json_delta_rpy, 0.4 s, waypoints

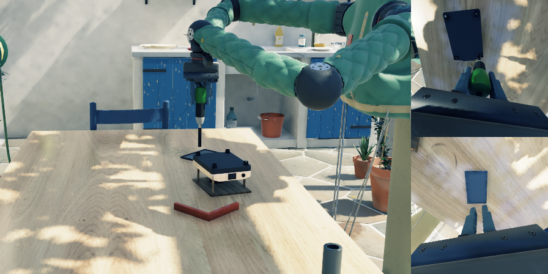R 677 -148 211, 1 0 -100, 84 -54 0, 13. L 721 164 268, 1 2 -100, 100 -10 1, 36. Camera 952 1983 593, -13 -96 -24, -99 13 2

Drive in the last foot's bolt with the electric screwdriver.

{"right": {"position": {"x": -0.2, "y": 0.2, "z": 0.9}}, "left": {"position": {"x": -38.9, "y": 36.0, "z": 23.4}, "rotation": {"roll": -0.1, "pitch": 0.0, "yaw": 0.1}, "grip": 0.00}}
